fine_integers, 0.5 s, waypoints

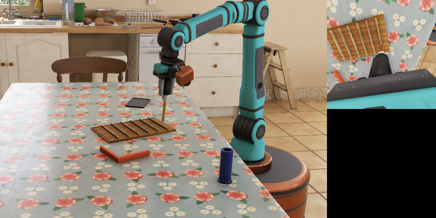R 655 -6 928, -2 -11 -99, -99 17 1, 36. Base. Camera 1828 1266 1395, -64 -70 -30, -74 67 3
65470,-625,92759,19637,-23336,1049,3598,0,0,0

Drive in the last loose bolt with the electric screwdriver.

65817,790,92946,20197,-23988,-65,2602,2,5,1
